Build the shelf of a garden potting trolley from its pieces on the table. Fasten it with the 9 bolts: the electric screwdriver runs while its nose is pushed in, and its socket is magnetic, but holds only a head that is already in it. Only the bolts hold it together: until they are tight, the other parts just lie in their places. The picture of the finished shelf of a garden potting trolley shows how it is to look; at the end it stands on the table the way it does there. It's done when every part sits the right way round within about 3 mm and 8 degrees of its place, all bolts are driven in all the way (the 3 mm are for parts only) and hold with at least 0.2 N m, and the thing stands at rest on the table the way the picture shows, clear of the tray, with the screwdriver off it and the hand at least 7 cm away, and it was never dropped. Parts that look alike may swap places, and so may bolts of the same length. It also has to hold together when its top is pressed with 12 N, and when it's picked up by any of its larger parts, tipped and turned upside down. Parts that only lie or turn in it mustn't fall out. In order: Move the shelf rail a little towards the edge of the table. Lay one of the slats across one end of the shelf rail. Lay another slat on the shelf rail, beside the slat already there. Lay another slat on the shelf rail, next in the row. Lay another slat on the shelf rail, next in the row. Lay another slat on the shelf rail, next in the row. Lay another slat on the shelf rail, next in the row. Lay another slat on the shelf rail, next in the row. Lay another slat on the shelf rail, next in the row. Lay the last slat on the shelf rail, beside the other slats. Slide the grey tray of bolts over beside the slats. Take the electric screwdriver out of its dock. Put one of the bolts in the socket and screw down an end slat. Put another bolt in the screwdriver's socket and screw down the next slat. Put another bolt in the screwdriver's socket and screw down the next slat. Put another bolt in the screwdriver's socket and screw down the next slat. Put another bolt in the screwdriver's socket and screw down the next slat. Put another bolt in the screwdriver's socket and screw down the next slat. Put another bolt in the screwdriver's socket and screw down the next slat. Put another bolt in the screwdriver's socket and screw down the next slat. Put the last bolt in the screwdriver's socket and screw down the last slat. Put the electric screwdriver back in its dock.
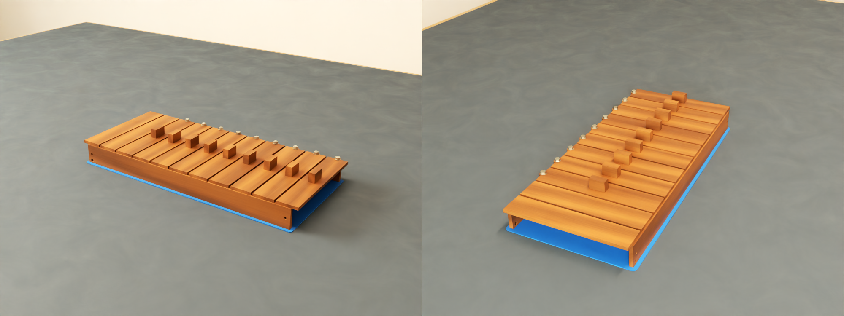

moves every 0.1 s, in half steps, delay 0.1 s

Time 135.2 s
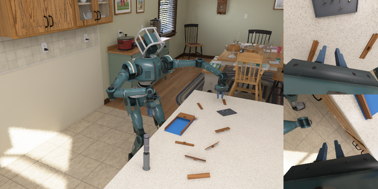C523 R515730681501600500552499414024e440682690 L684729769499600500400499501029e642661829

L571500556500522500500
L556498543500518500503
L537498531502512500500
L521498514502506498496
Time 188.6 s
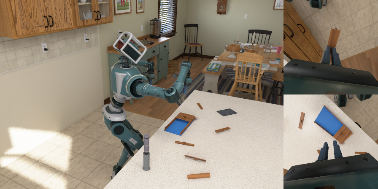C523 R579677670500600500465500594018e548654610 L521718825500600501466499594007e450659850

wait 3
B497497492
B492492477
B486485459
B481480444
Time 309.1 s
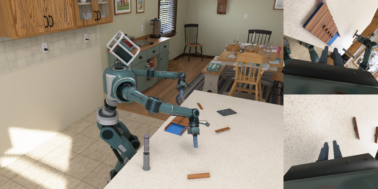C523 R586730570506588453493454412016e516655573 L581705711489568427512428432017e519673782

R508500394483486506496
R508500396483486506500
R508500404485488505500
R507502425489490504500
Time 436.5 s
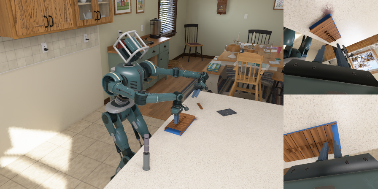C523 R564729651501600498446499416017e497663618 L610703715454566441531450419036e580675797

L534536556497548447500
L536536556499548449497
L534534556500550451507
L534534556503554454500
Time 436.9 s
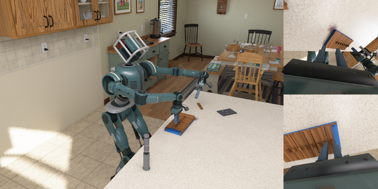C523 R564729651501600498446499416017e497663618 L617710727464581454483446418033e579674799

L534532556505556456500
L536532556508556459500
L534532556508558461500
L534530556511560465496
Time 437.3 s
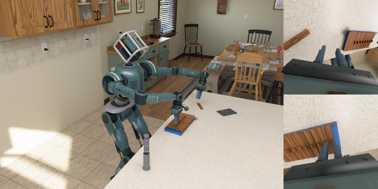C523 R564729651501600498446499416017e497663618 L623717739476592470437462432033e578673801

L534530556513562466500
L534530556514562468500
L534530554517560472500
L534528552517558476500
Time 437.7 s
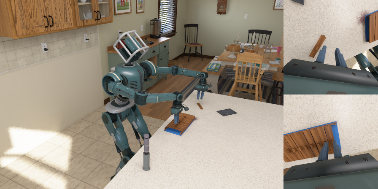C523 R564729650501600498446499416017e497663618 L630724751489599488407485466029e577672803

L529522541515546483500
L520514528512532489500
L509508514507518494500
L503504505
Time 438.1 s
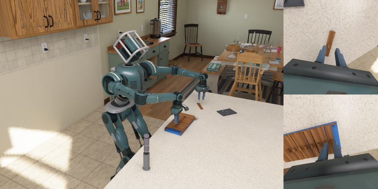C523 R564729651501600498446499416017e497663618 L635728759498600500400498494029e576672804

hold
hold
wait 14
L500506502
L501516504
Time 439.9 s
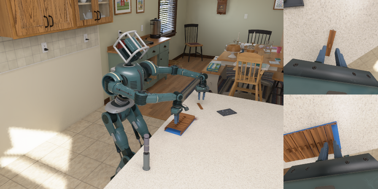C523 R564729651501600498446499416017e497663618 L636728759499600500400499495029e576672804

L500532508
L500548510
L500554510
L500552510
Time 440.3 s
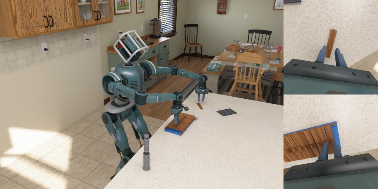C523 R564729651501600498446499416017e497663618 L636734761499600500400499495029e576673804

L500542508
L499534504
L500524500
L500514498
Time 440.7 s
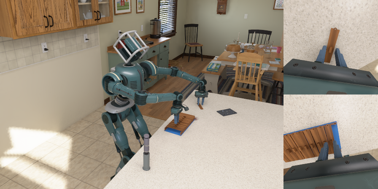C523 R564729651501600498446499416017e497663618 L636744762498600500400498495029e576675804

hold
hold
L500500500500500500471
hold
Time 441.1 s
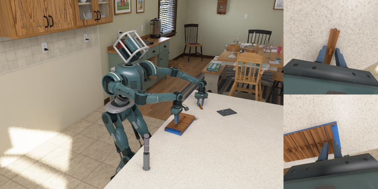C523 R564729650501600498446499416017e497663618 L636746762499600500400499495029e576676804

hold
hold
hold
hold
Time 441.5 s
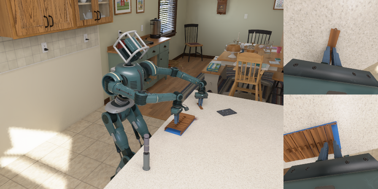C523 R564729651501600498446499416017e497663618 L636746762499600500400499495007e576676804

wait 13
R498500498 L500494500
R493498495 L500486502
R481496490 L500470500
R472494482 L500452498
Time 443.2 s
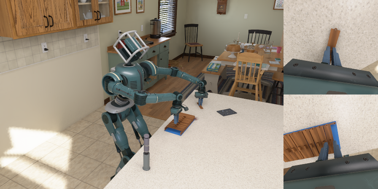C523 R563729650501600498447499416017e497663617 L636744762499600500400499495007e576676804

R460492474 L494440489500496500500
R450490468 L482436473500492500500
R443490465 L467450452500488500500
R441492463 L455470434500484500500
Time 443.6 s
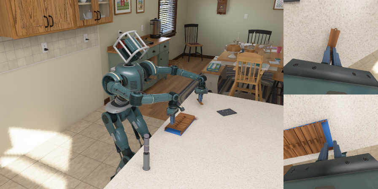C523 R554727644502600498446499416017e490661611 L633732758499600500400499491007e575672805

R441492463 L449488423500482500500
R441490462500500502500 L446498418500482500500
R441490462 L445500414500482500500
R443490463 L444500412500482502500
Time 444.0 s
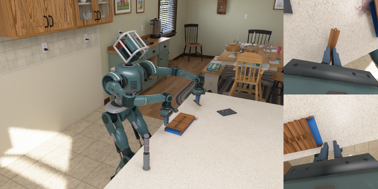C523 R542725636501600498446499416017e477660603 L623729742499600500402499479007e577674802

R443490463 L446500411498480502500e519518455
R443488465 L447502415498480500500
R443488465502500502500 L447502415500482500500
R446490467 L445500416500482500500
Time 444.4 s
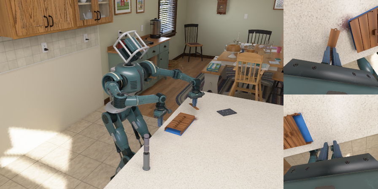C523 R530723629501600499446499416017e464658597 L612729724499600500406499465007e581678793

R445490465500500502500 L447498415500480500500
R443488465 L448500419500480500500
R443488463e433488494 L446500418500482500500
R443490463 L443500416500482500500
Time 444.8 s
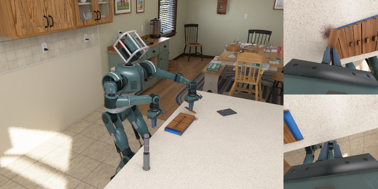C523 R519720621501600499447500415017e451658595 L601729706499600500412499453007e584683780

R448492466 L443498414500482500500
R455496473 L445500416498480500500
R467496480 L448500419498480500500
R479496486 L450500419500482500500e497506419
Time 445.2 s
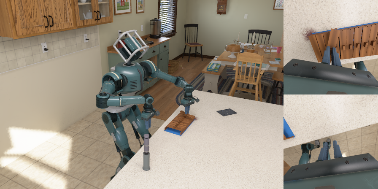C523 R509719614500600499447500415017e438656594 L589729688499600499419499441007e585687764

R488496492 L450498417500482500500e497494417
L448496417500482500500
L445496416498480500500
L445500416500480500500
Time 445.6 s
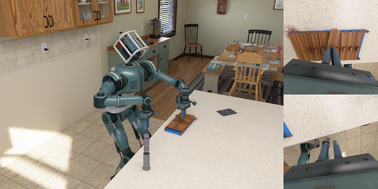C523 R506718613500600499447499415017e434657594 L579728670499600500428499431007e584687746

L447498415500482500500
L447498413500482500500
L447500415498482498500
L448500419498482498500
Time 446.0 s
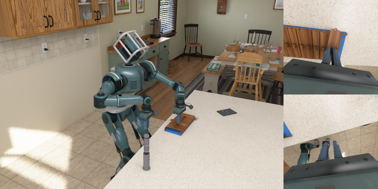C523 R506718613500600499447499415017e434657594 L568728652498600500438499421007e577687728

L459500433498486500500
L471498451500490500500
L486498472500494500500
hold
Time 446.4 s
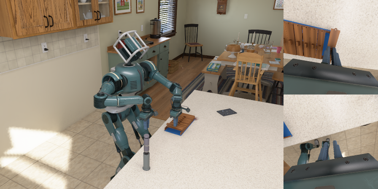C523 R506718613500600499447499415017e434657594 L560728639499600500446499416007e569685714

hold
hold
L500502500
hold
hold
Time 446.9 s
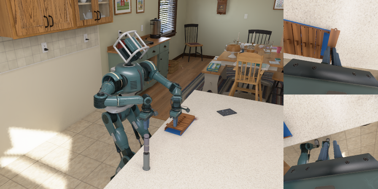C523 R506718613500600499447499415017e434657594 L560728639499600500446499416007e568684713

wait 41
L498502502
L497508507
L497518515
L495528526
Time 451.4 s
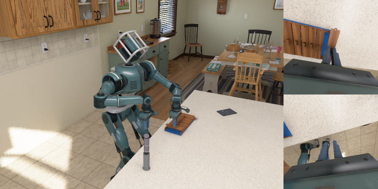C523 R506718613500600499447499415017e434657594 L560729640499600500446499416007e568685714

L492534530
L493534524500498500500
L497528513
L499522506
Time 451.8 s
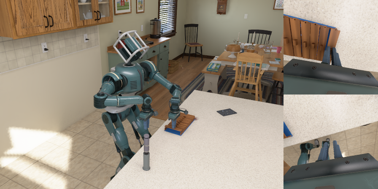C523 R506718613500600499447499415017e434657594 L558736645499600499447499415007e570690719

L500514502
L500510500
hold
L500502500
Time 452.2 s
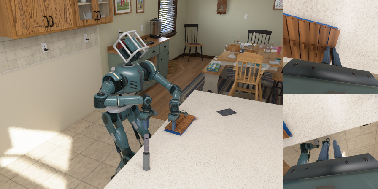C523 R506718613500600499447499415017e434657594 L558739645499600500447499415007e570691720

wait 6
L500500500500500500515
L500500500500500500510
hold
hold
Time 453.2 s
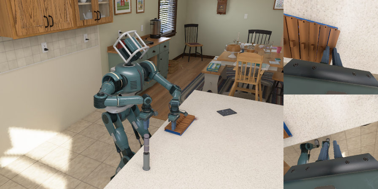C523 R506718613500600499447499415017e434657594 L558739645499600499447499415015e570691720

hold
L500494500
L500482500
L503464497
L507450496
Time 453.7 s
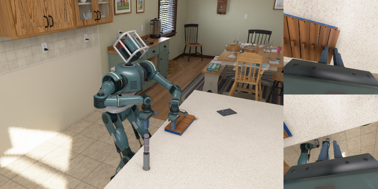C523 R506718613500600499447499415017e434657594 L558738645499600500447499415017e570691720

L509452494
L509466494
L505480495
hold
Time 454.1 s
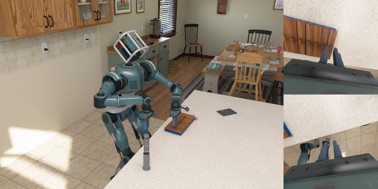C523 R506718613500600499447499415017e434657594 L560729644499600499447499415017e571686718

hold
hold
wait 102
L502500502500500500505
L508500510500504500500
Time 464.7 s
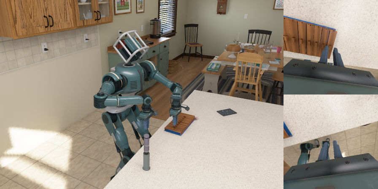C523 R506718613500600499447499415017e434657594 L560728644499600499447499415017e571686718

L515502523500508500505
L526502546500514500500
L539502567500518500506
L548500582500522500500
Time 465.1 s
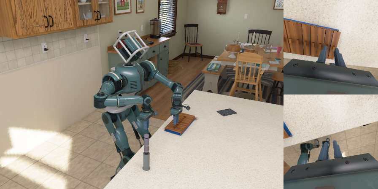C523 R506718613500600499447499415017e434657594 L563728649499600499442499418024e574686723

L551498587500526500505
L551498587500526500500
L551500587500526500506
L551502587502526500500
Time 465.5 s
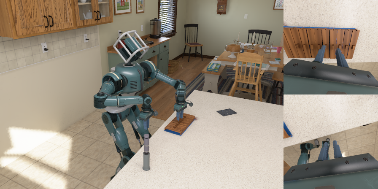C523 R506718613500600499447500415017e434657594 L573728667499600499429499430035e583687741

L551500587502526500505
L551500587502524502500
L551502585500524502506
L551502585500524500500
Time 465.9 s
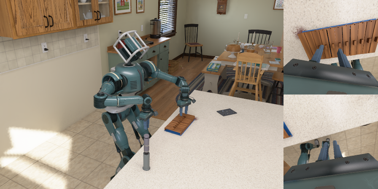C523 R506718613500600499447500415017e434657594 L584728685499600499417499444046e586685760

L553502587500526500506
L554500589500526500500
L554500591502526500505
L552500591502524500500
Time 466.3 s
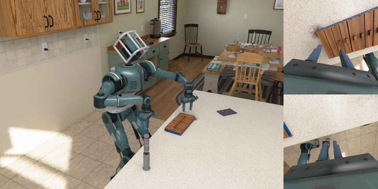C523 R506718613500600499447500415017e434657594 L594728704499600499408499460058e585681779

L550502592500524500506
L550502592500526500500
L552502591500526500505
L554500589500526500500
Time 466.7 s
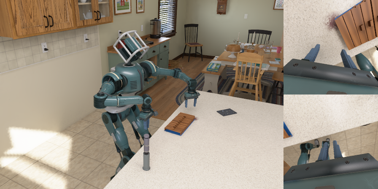C523 R506718613500600499447499415017e434657594 L605728724499600499403499478069e581675795

L553502587502524500506
L551500587502524500500
L551496587500526500506
L551496585500526500500
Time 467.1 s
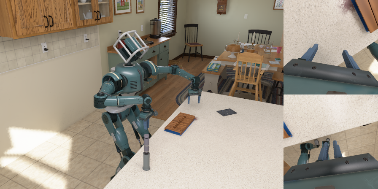C523 R506718613500600499447499415017e434657594 L616728742499600500400499496080e576670805

L551500587500526500505
L552502589500526500500
L550502590500526500506
L550502590502526500500
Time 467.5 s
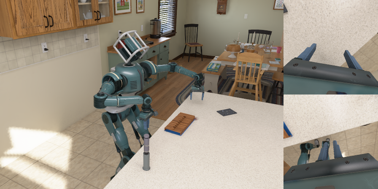C523 R506718613500600499447499415017e434657594 L626728761499600500401499514092e572666811

L551504587502526498505
L551504587500526498500
L549502588500524500505
L549500586500524500500
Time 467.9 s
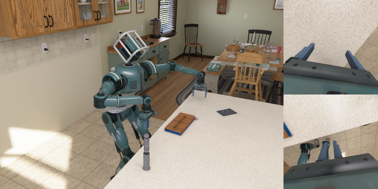C523 R506718613500600499447499415017e434657594 L637729780499600500405499533103e570665813

L545498576502524500500
L535498560502518500500
L525498540502512500500
L512500520
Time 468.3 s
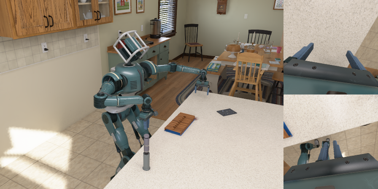C523 R506718613500600499447499415017e434657594 L646729796499600500412499547108e573667810

L505500505
hold
hold
hold
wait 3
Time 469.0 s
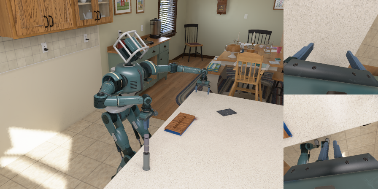C523 R506718613500600499447499415017e434657594 L647728798499600501413499549108e574667809

B500501499
B498504495
B495508488
B493513481
B491518474
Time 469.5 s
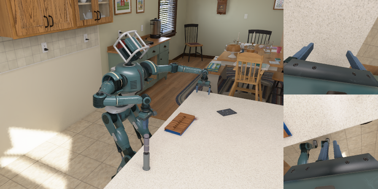C523 R504718614500600499445499417017e432657597 L649728797499600501414499551108e575667809

B488522469
B486526463
B484529458
B483532453
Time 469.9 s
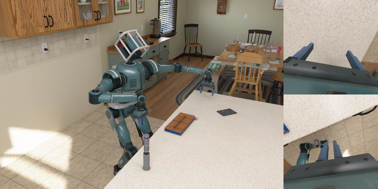C523 R496718622500600499437500422017e423657610 L658728790499600501419499559108e584667809

B482535449
B482538447
B481539445
B480540444
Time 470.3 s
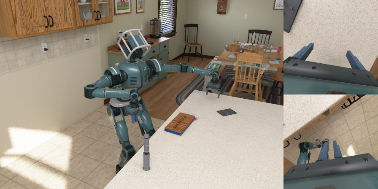C523 R484718635500600499426500433017e411657633 L669728777499600501429499570108e599667807

B479540443
B480540443
B481539444
B481538446
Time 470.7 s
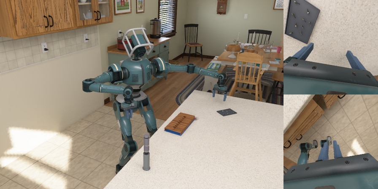C523 R474718652500600499416499446017e401657662 L680728761499600501441499581108e615667802

B482535450
B483533453
B485530458
B486526462
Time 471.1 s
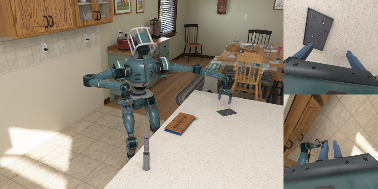C523 R467718668500600499409499459017e397657689 L687728746500600501454499589108e629667796

B488522468
B490518474
B493514481
B495509487
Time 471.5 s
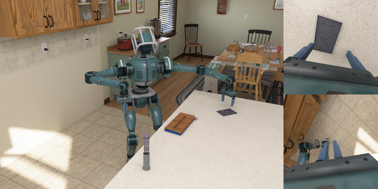C523 R464718678500600499406499467017e396657707 L690728736500600501462499592108e638667790

B498504493
hold
hold
hold
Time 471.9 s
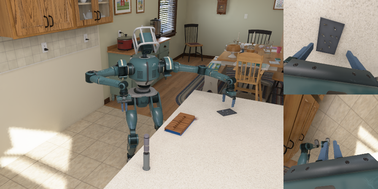C523 R463718680500600499405499468017e396657711 L690728734500600501463499593108e640667789

hold
hold
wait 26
L500508498
L497518497
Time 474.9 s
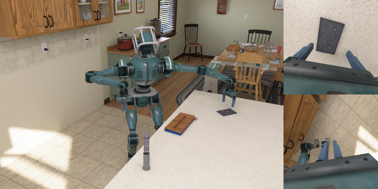C523 R464718680500600499405499468017e396657711 L690728734500600501463499593108e640667789

L496538491500502500500
L495554485
L494562483500502500500
L496554489
